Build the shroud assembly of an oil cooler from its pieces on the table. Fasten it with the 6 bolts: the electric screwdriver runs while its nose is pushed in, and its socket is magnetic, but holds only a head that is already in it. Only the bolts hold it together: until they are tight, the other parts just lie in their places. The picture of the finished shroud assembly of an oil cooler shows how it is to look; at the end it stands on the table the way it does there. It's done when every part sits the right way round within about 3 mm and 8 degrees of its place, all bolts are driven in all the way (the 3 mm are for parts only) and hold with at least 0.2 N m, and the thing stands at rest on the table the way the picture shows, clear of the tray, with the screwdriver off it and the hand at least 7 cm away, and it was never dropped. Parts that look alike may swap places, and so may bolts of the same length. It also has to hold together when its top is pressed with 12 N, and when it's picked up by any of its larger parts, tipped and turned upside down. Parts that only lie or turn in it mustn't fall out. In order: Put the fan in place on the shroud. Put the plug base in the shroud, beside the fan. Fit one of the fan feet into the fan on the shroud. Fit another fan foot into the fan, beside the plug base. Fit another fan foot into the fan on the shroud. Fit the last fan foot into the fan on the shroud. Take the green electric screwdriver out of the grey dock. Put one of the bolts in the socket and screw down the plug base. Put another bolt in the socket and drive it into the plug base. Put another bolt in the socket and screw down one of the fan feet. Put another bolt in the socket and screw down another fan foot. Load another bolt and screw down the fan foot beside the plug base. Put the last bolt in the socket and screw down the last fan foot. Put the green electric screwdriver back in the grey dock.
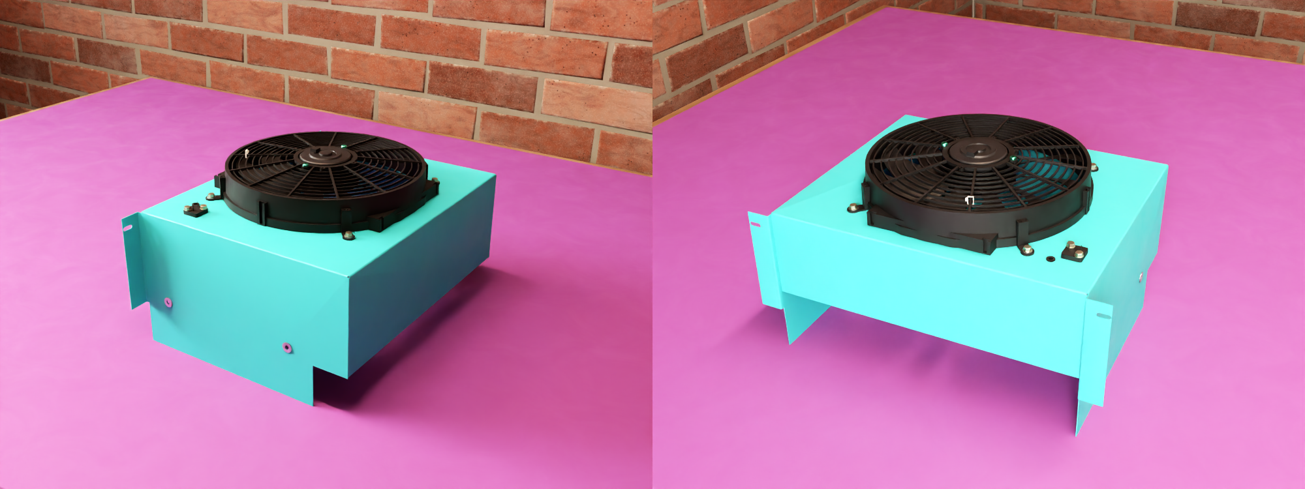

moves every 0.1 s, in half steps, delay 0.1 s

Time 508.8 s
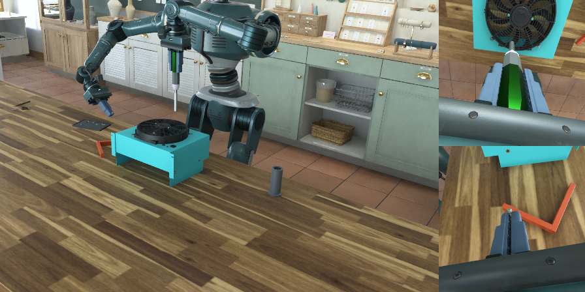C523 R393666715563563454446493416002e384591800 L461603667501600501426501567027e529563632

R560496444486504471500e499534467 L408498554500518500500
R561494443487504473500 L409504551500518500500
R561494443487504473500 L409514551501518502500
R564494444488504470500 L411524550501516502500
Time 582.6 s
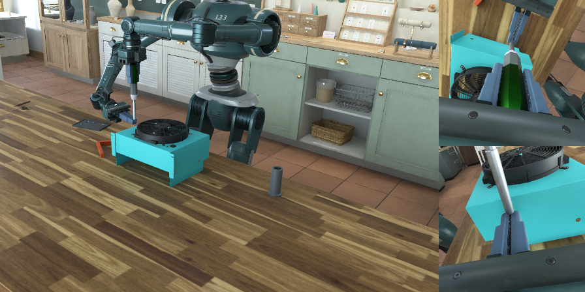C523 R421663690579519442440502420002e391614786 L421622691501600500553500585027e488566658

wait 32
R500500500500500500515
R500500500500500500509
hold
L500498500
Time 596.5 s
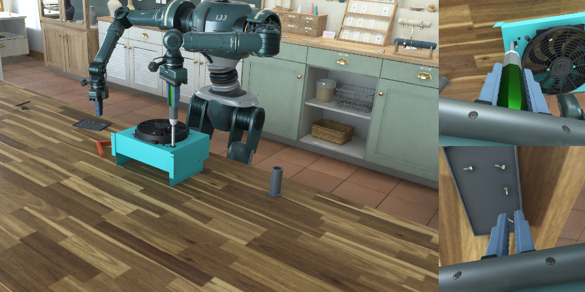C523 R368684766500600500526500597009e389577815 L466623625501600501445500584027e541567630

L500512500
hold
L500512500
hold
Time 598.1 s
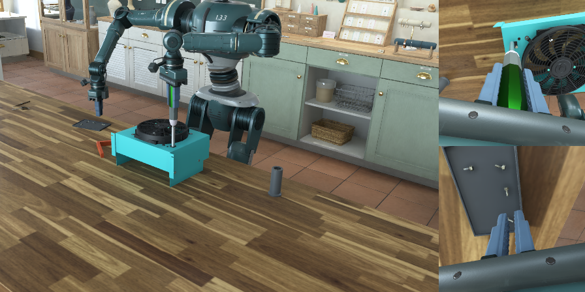C523 R368684766500600500526500597009e389577815 L466623625501600501445500584027e541567630

hold
hold
hold
Le502564499
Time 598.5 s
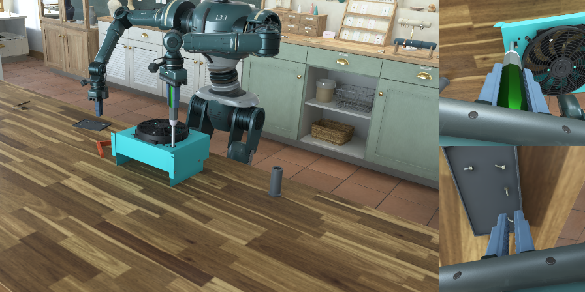C523 R368684766500600500526500597009e389577815 L466624625501600501445500584027e541567630

Re498496496
hold
hold
R503506501 L500514500
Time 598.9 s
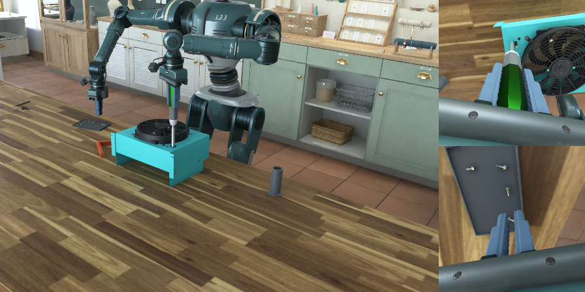C523 R368684766500600500526500597009e389576815 L466624625501600501444500583027e541573630

hold
hold
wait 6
L500502500
L502486499
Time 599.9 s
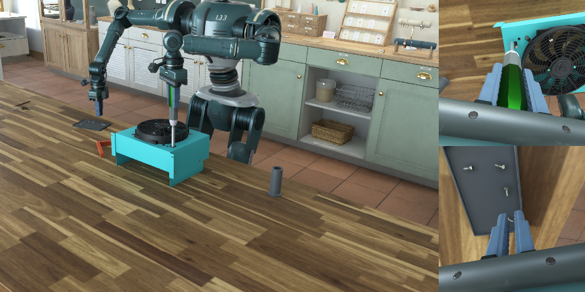C523 R368684766500600500526500597009e389577815 L466624625501600500445500584027e541573630

L502470499
L500454500
L501450502
L498458501
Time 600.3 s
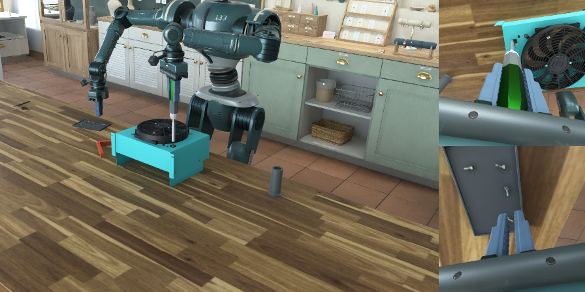C523 R368684766500600500526500597009e389577815 L466616625501600501445500584027e541570630

L499472498
L500488500
hold
hold
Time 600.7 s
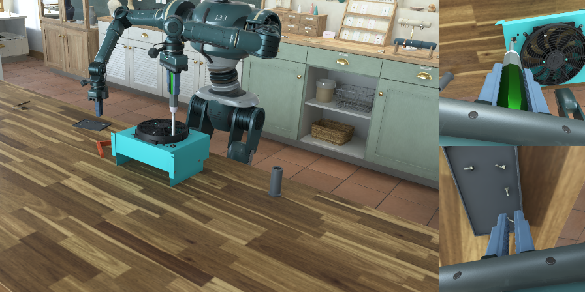C523 R368684766500600500526500597009e389577815 L466612625501600501445500584027e540568630

hold
hold
hold
hold
hold
hold
hold
L500498500
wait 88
R490508503
R480518505500502500500
R480528505500504500500
R482536504500504500500
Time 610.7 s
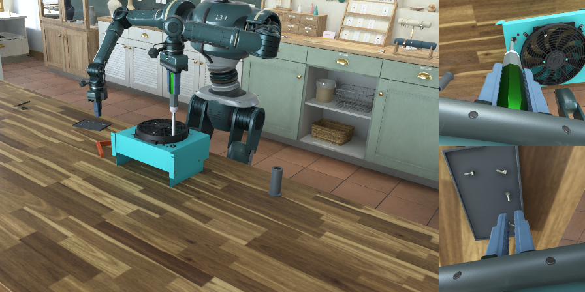C523 R366686766500600500526500596009e388578813 L466612625501600501445500584027e540568630

R488536503
R496532500
R501522502
hold
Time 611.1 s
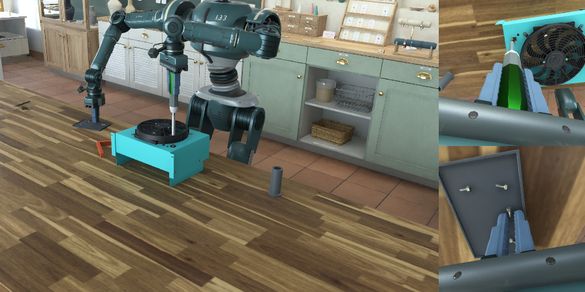C523 R363693767500600500528500596009e387582809 L466612625501600501445500584027e540568630

hold
R498502501500500500491
hold
hold
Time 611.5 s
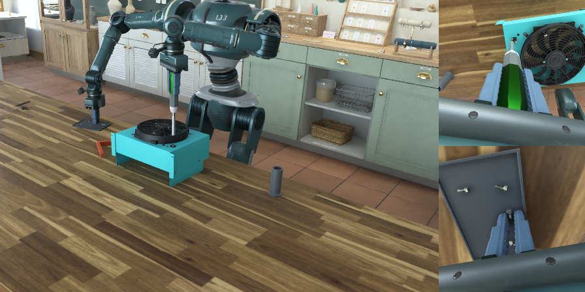C523 R363694767500600500528500596007e386582809 L466612625501600501445500584027e540568630

R500502500
hold
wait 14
R499494498 L497492504
R501474497 L494482510
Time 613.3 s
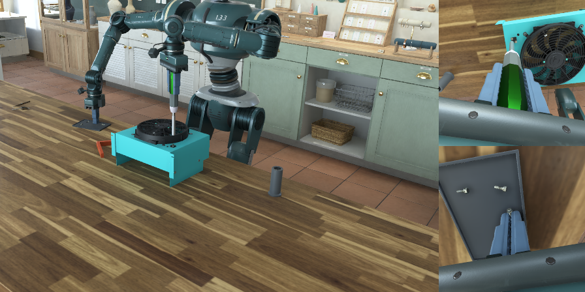C523 R363694767500600500528500596002e386582809 L466612625501600501445500584027e540568630

R509456487496490495500 L487468520
R525450465489466487500 L482454531
R541458447482446482500 L472452543
R551472435474436479500 L462462554e461472510
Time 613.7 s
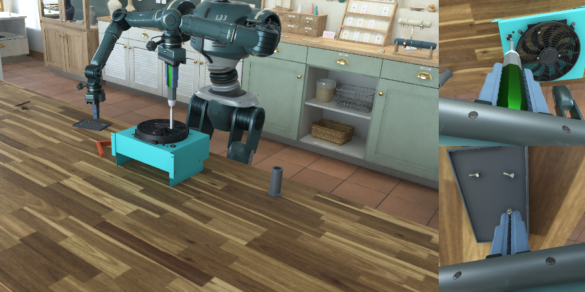C523 R366686763504600496517503599002e388579812 L464606629501600501445500584027e537565630

R555482431468432480500 L457474563e458468514
R554484433464430482500 L457486568
R554482433461432484500 L456494570
R556482433456434488500 L456500568
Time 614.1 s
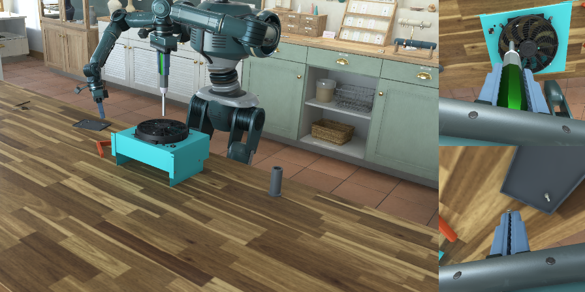C523 R377681749524595482469526592002e387580810 L455600642501600501445500584027e528559633

R555482431454436492500 L456500566
R553482432450438493500e490516471 L456498566
R553480432446440495500 L456496566
R553478432441442498500 L455498567
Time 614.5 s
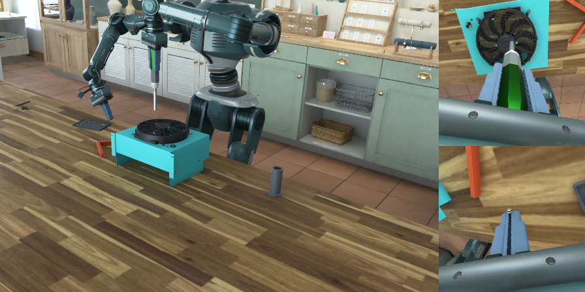C523 R389678734544583467435555553002e385583805 L445600657501600501445500584027e516558637

R554478433440446500500 L455500567
R552478433437450504500 L456500568
R552480433434454506500 L455504567
R553480434432458507500 L454514565
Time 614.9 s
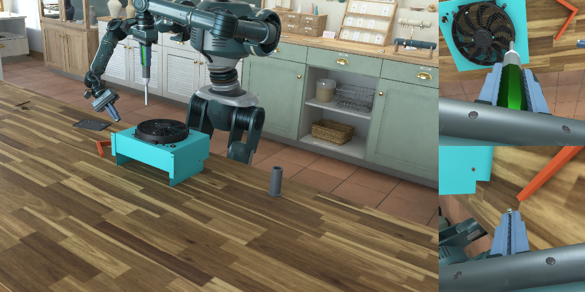C523 R400673718561566455425566495002e384590799 L435600672501600501445500584027e504557645

R553480436430462507500 L457528559
R552478437428466508500e506548466 L466544548
R550476438427470511500 L476554536
R545478438428476513500 L483560524
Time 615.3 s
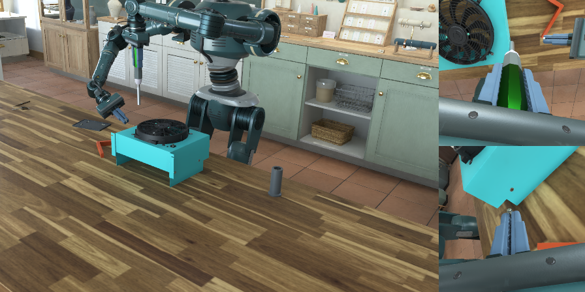C523 R412669703573542446431545443002e385600793 L426606684501600501445500584027e493559653

R538482446438482510500 L489552514
R531486458453488508500 L496540506
R519492475470494506500 L499524503
R508498489486498503500 L500510500
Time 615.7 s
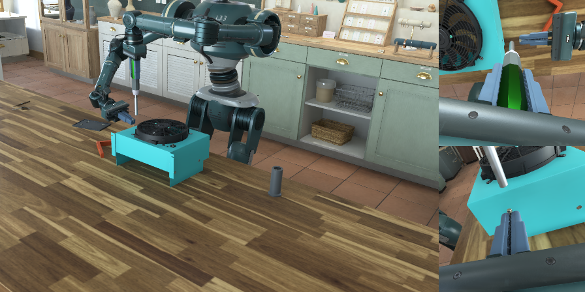C523 R420664691579522442440507421002e389611786 L423618688501600501445500584027e490565655

hold
hold
hold
hold
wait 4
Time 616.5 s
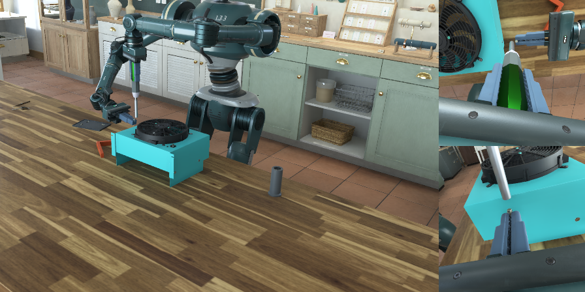C523 R421664689579519442440502420002e390613785 L423619688501600501445500584027e490566655

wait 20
L496500502
L491504504
L488506508
L489506510
L494506505
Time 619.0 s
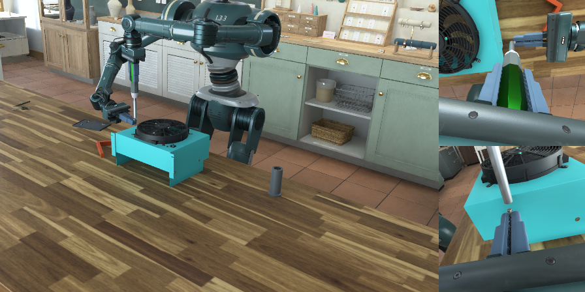C523 R421664689579519442440502420002e390613785 L421620689501600501445500584027e489566657

R500498500 L497508504
L498506501
L499502498
hold
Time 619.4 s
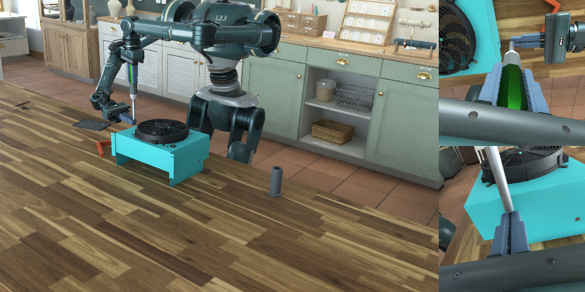C523 R421664689579520442440502420002e390612785 L420622690501600501445500584027e488567658

L504500498
L504500500
L504500503
hold
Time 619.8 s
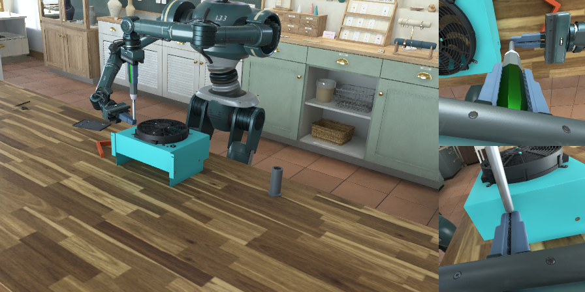C523 R421664689579520442440502420002e390612785 L421622690501600501445500584027e488567657

L500500504
L499500503
hold
L498500501
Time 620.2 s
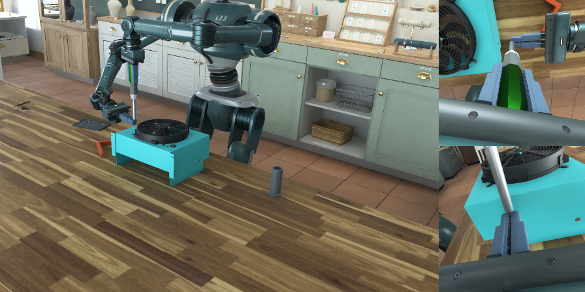C523 R421664689579519442440502420002e390612785 L421622690501600500445501584027e488567658

L497500499
hold
L500500500
L503500501
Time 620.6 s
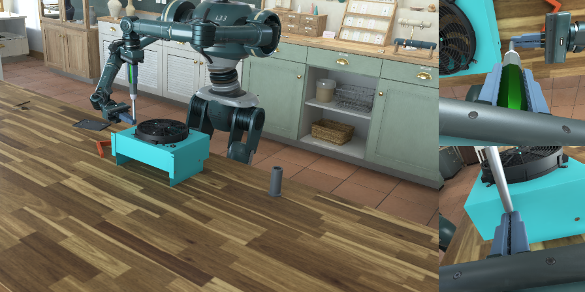C523 R421664689579519442440502420002e390612785 L420622690502600500445500584027e488567658

hold
hold
hold
hold
hold
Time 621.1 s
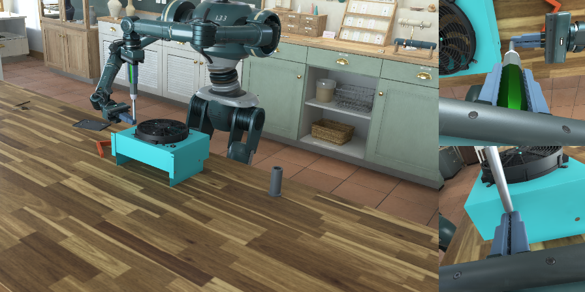C523 R421664689579519442440502420002e390612785 L421622690501600500445500584027e488567658

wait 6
L500502500500504500500
L500502500500518500500
L500502500500530500500
L500500500500534500500
L500500500500536500500
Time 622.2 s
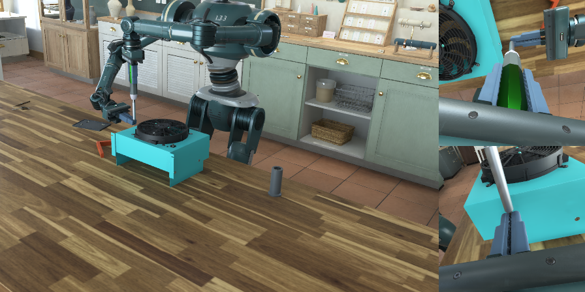C523 R421664689579520442440502420002e390612785 L420622690501600500456500590027e488567658

L500502500501536502500
L500502500500534500500
L500500500500534500500
L500500500500536500500
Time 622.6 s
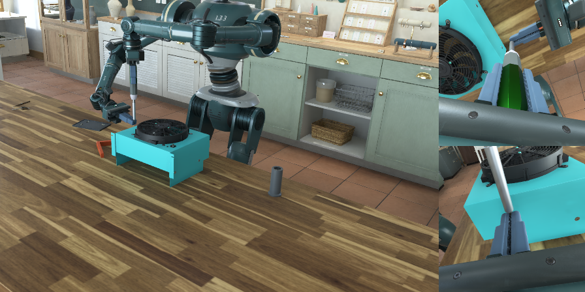C523 R421664689579520442440502420002e390612785 L420622690501600500482500598027e488568658

R501500502 L500498500500536500500
L500500500500534500500
L500500500500534500500
L500500500500536500500
